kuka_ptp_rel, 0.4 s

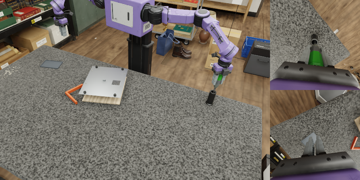R joints 151 74 31 123 -47 -100 71, 411 -329 232, 0 0 -100, 0 100 0, 12. L joints 79 116 90 72 -52 -99 33, 194 770 175, -1 -1 -100, -72 70 0, 33. Torso joints 753. Base. Camera 1252 941 919, -62 -45 -65, -60 80 1

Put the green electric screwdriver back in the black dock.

R: PTP_REL {A1 0.03, A2 0.05, A3 -0.02, A4 0.03, A5 -0.01, A6 -0.04, A7 0.02}
L: PTP_REL {A1 0.69, A2 -1.29, A3 -5.29, A4 -0.73, A5 -1.25, A6 5.97, A7 -2.63}
L: GRIP(23.2)
